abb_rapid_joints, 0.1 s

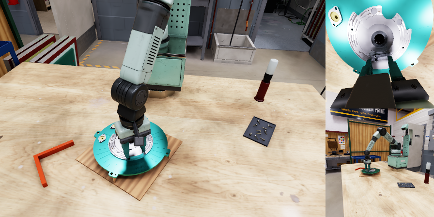R joints -18 55 -22 102 38 29 117, 485 -15 72, 0 0 -100, -57 82 0, 44. Camera 916 107 600, -78 -6 -62, -11 99 3
MoveAbsJ [-18.0,55.0,-21.9,102.4,37.8,29.5,116.8], vmax, fine, tool0;
g_MoveTo 44.5;

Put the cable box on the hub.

MoveAbsJ [-17.9,55.2,-21.8,102.4,37.9,29.3,116.7], vmax, fine, tool0;
g_MoveTo 34.5;
